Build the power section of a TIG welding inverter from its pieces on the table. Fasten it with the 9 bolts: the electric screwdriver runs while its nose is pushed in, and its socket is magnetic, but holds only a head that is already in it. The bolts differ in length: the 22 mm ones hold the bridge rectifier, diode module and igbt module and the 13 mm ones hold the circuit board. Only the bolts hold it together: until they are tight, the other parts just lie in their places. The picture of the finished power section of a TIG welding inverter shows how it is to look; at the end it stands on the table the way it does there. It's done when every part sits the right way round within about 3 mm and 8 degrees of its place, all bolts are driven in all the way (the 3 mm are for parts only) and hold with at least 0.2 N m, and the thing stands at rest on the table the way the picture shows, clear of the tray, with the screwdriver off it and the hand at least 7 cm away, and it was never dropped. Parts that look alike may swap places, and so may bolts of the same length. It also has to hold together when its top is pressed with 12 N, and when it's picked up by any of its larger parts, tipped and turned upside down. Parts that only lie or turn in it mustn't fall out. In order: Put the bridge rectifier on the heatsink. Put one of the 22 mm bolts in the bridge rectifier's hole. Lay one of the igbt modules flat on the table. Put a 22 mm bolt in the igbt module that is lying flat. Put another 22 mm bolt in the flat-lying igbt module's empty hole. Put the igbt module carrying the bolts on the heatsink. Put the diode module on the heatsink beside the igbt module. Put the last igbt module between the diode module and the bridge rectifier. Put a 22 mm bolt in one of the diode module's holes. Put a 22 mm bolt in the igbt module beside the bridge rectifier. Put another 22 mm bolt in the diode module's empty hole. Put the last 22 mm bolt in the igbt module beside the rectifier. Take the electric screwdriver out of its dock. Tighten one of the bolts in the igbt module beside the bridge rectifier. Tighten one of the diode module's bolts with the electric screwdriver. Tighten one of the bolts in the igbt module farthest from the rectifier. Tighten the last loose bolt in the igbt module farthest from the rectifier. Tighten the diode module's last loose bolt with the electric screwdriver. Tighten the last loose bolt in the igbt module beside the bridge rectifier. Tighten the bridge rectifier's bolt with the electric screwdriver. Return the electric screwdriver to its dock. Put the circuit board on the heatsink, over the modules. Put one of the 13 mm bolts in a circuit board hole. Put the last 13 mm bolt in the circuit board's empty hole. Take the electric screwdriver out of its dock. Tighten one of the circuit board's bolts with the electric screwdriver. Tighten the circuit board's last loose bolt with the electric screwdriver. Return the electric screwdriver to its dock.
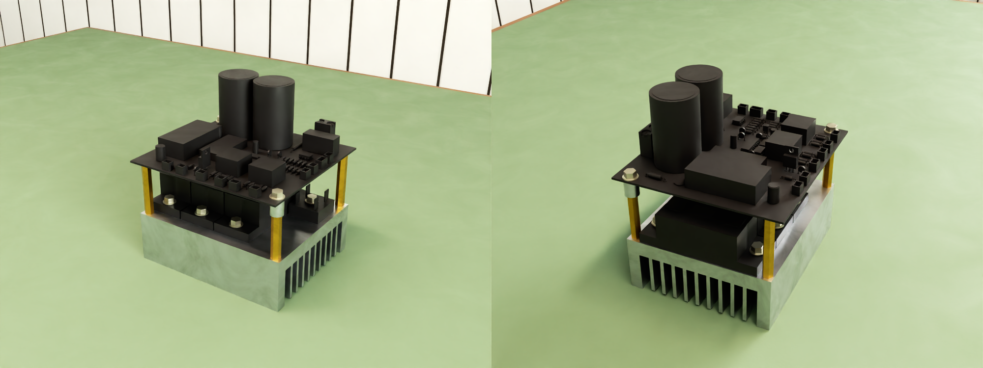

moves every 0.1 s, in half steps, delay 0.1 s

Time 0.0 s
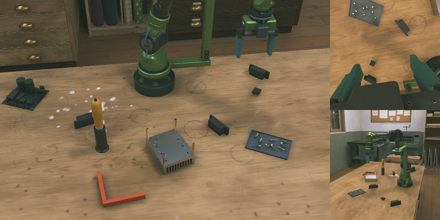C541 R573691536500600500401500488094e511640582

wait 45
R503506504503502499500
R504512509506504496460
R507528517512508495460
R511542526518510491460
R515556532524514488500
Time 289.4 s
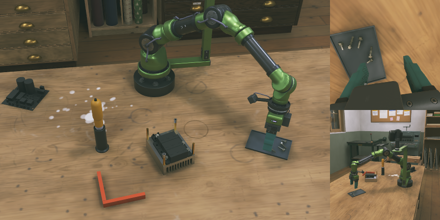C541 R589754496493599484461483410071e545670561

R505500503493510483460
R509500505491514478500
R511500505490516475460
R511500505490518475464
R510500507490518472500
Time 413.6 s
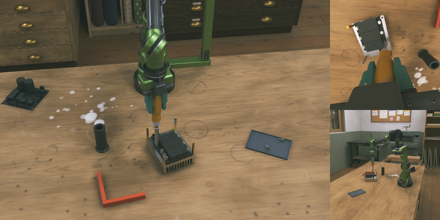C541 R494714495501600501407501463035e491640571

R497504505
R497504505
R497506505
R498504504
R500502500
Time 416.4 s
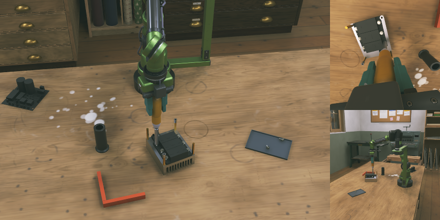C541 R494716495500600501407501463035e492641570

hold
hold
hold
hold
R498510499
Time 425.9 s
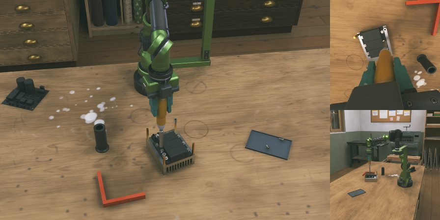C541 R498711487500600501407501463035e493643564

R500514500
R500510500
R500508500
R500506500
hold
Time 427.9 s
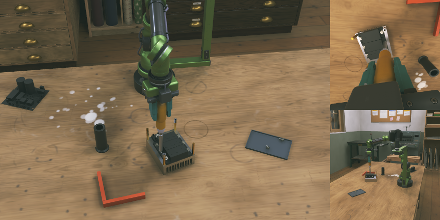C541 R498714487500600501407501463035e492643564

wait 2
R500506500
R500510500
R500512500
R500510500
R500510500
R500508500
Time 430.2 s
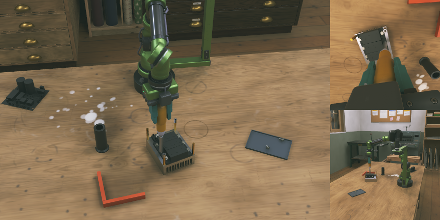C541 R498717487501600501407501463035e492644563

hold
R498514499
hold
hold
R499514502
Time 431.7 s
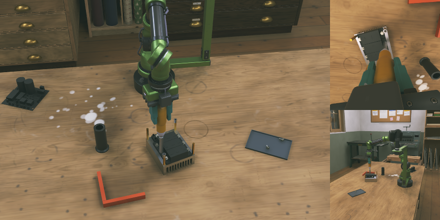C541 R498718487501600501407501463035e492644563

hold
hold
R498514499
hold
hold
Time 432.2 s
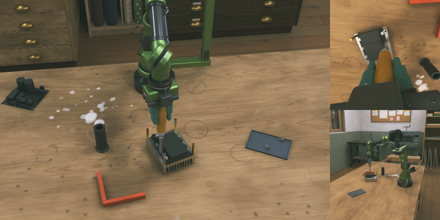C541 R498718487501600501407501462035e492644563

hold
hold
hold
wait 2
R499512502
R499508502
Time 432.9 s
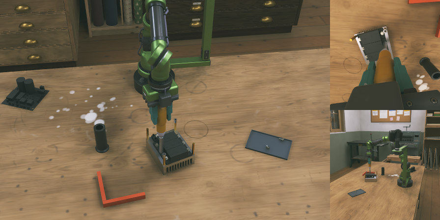C541 R498718487501600501407501463035e492644563

R497500501
R498486499
R501472494
R506454485
R511448474
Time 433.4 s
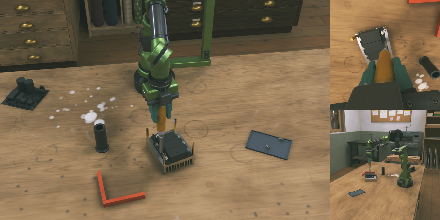C541 R498715487501600501407501463035e492644563

R515454467
R517464466
R515478472
R509488482
R504494493
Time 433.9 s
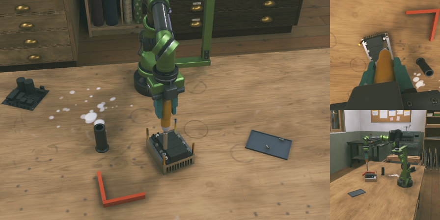C541 R501705479500600501407501463035e494647556

hold
hold
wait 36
R499512502
R498530504
R498536504
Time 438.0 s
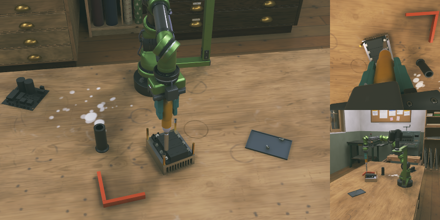C541 R502707478500600501407501463035e494648556

R498530504
R498522504498500499500
R499514502
R502510501500500500500
R502508501
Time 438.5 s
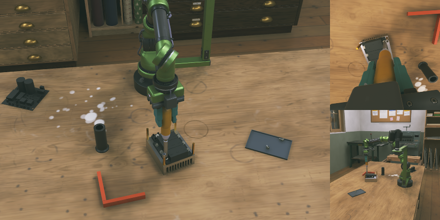C541 R501713479501600500407501463035e494647556

R502506501
R500504500
hold
R501504498
R502504496
R501504494
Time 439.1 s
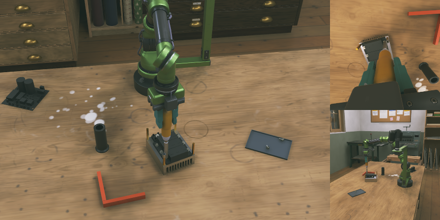C541 R502715479501600501407501463035e494647556

R499500497
R499496502
R500496504
R499496506
R497496505
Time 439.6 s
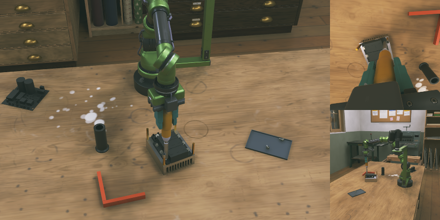C541 R502715479501600501407501463035e494648556

hold
hold
R500502500
hold
hold
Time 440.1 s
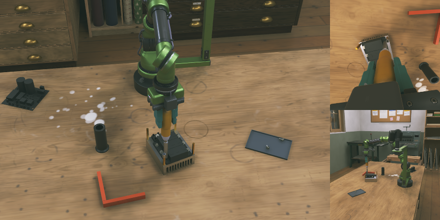C541 R501715480501600500407501463035e494647557

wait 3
R500500500
R500506500
R500512500
R500516500
R500514500
R500512500
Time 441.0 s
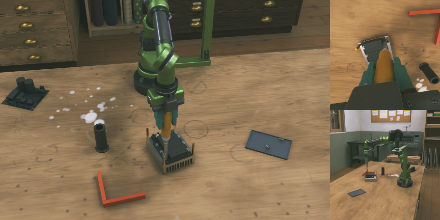C541 R501716480501600500407501463035e494647556

R498512499
R500514500
R499514502
R499516502
hold
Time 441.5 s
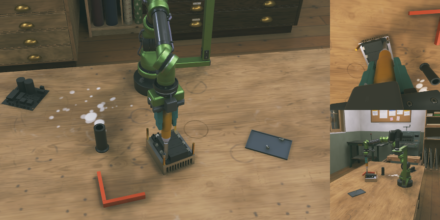C541 R502717480501600500407501463035e494647556

hold
hold
hold
hold
hold
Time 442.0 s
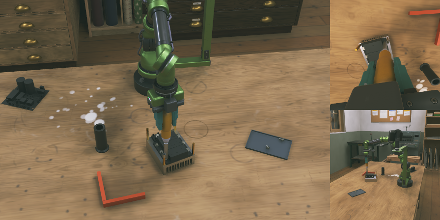C541 R502717480501600500407501463035e494647556

hold
R500514500
R500516500
hold
hold
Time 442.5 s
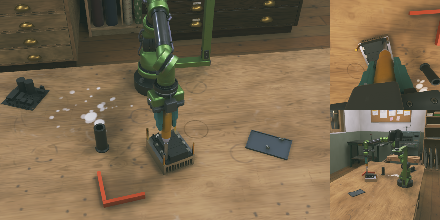C541 R502717479501600500407501463035e494647556

hold
hold
hold
hold
hold
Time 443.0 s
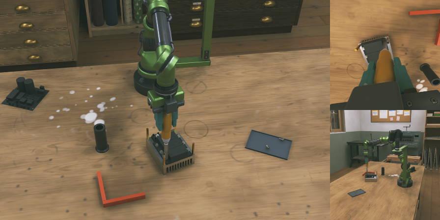C541 R502717479501600500407501463035e494647556

R497514501
R497516501
hold
hold
hold
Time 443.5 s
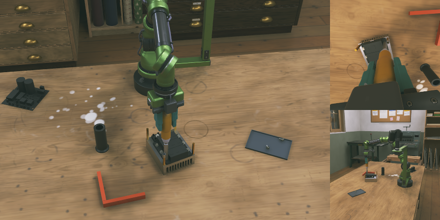C541 R501718479501600500407501463035e494647556

hold
R500514500
hold
R500516500
hold
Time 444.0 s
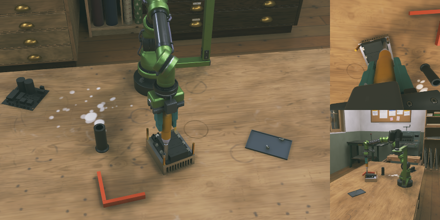C541 R502718479501600500407501463035e494647556

hold
hold
hold
hold
hold
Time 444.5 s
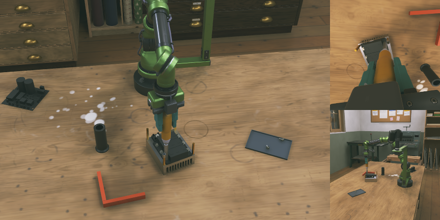C541 R502718479501600500407501462034e494647556

hold
hold
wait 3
R498510499
R500504500
R499494502
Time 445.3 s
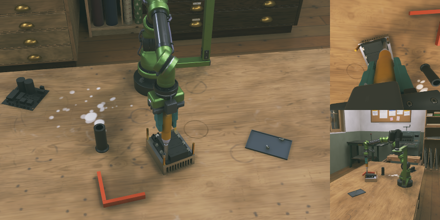C541 R502718479501600500407501463035e494648556

R502482501
R505468503
R513450505
R522446509
R537452515
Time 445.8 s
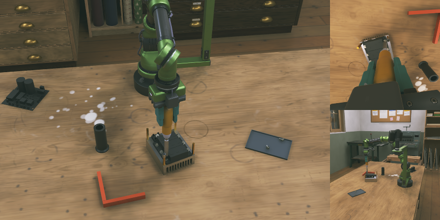C541 R503712480500600500407500463035e494647557

R550462521
R557476525
R555490524
R545502518
R529506510
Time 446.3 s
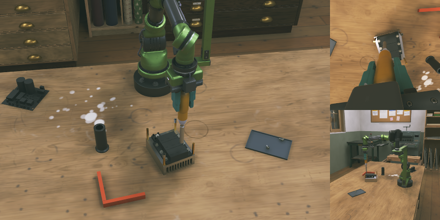C541 R516703485500600500407500463035e498645561

R515504506
hold
hold
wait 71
R502502501
R501518503
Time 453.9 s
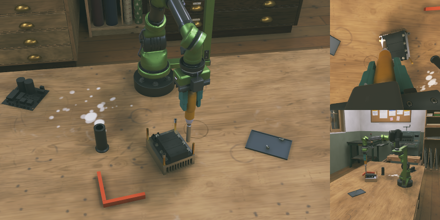C541 R520704487500600500407501463035e499644562

R499532506
R499532506
R500524504
R500520500
R498516499
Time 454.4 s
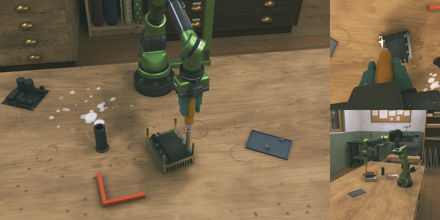C541 R520711488500600500407500463035e498644563

R500512500
R500508500
R500506500
R500502500
R501502503
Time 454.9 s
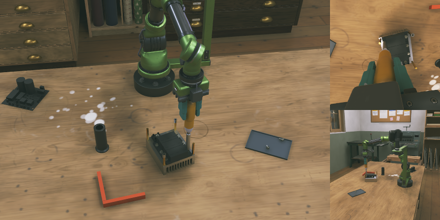C541 R520715488501600500407501463035e498644562

R501502507
R500502509
hold
hold
R501502498
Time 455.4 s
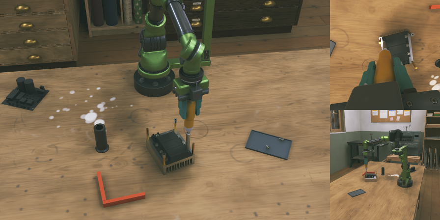C541 R520715489501600499407500463035e498644564

R500502496
R501502494
hold
hold
R499502502
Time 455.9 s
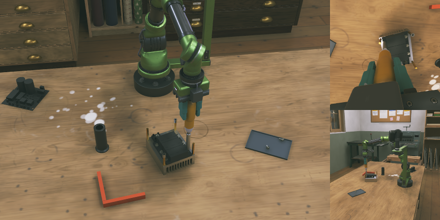C541 R520715488500600501407501463035e499645562

R499504502
hold
hold
hold
hold
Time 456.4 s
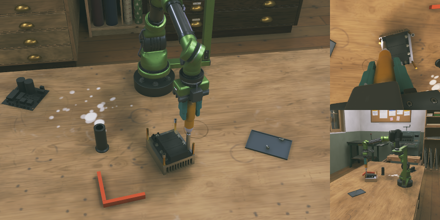C541 R520715488500600500407501463035e498644562

hold
R498506499
R498510499
R500510500
R500510500
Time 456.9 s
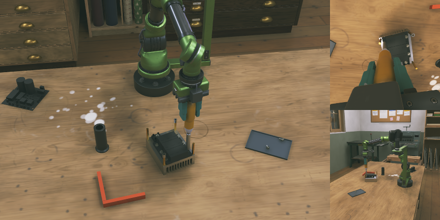C541 R520716488501600500407501463035e498644562

R500508500
R497510501
R497510501
R499510502
R500510500
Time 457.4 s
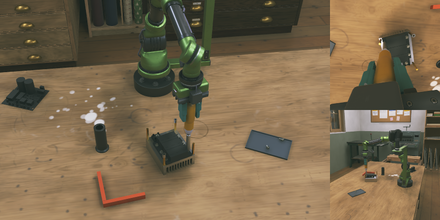C541 R520717488501600500407501463035e498644562

R500510500
hold
hold
hold
hold
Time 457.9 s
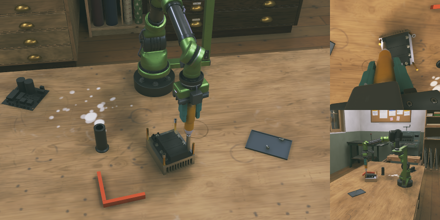C541 R520717488501600500407501463035e499645562

hold
R497510501
hold
R499512502
R500512500
